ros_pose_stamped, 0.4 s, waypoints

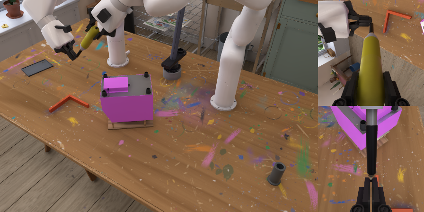R 425 -263 259, 0 70 -71, 100 0 0, 2. L 425 -98 417, 28 -61 -74, -6 76 -65, 33. Camera 1132 648 928, -63 -41 -66, -55 84 1
right_pose: {position: {x: 0.4251, y: -0.2628, z: 0.2592}, orientation: {x: -0.655, y: -0.653, z: -0.269, w: 0.269}}
right_gripper: {position: 0.0019}
left_pose: {position: {x: 0.4248, y: -0.0983, z: 0.4172}, orientation: {x: -0.079, y: 0.930, z: -0.338, w: 0.122}}
left_gripper: {position: 0.0333}

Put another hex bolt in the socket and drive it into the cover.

right_pose: {position: {x: 0.4256, y: -0.2594, z: 0.2619}, orientation: {x: -0.654, y: -0.654, z: -0.270, w: 0.269}}
right_gripper: {position: 0.0000}
left_pose: {position: {x: 0.4244, y: -0.0981, z: 0.4173}, orientation: {x: -0.081, y: 0.929, z: -0.339, w: 0.123}}
left_gripper: {position: 0.0000}
